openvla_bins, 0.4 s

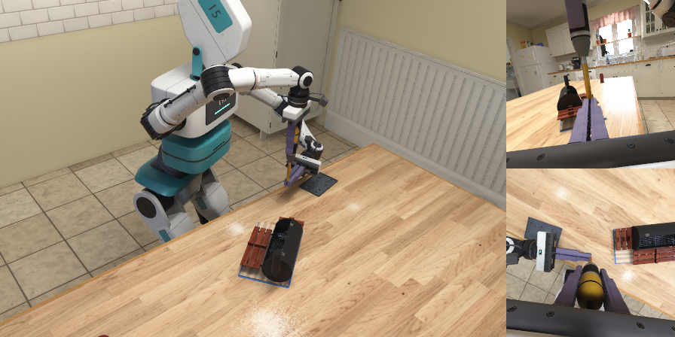R 135 -72 1624, -7 84 54, -48 45 -75, 36. L 128 50 1713, -47 47 -75, -88 -31 36, 3. Base. Camera 1094, 6 -83 -55

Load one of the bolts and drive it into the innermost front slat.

128 126 127 128 128 128 52 127 128 128 128 128 128 35 128 128 128
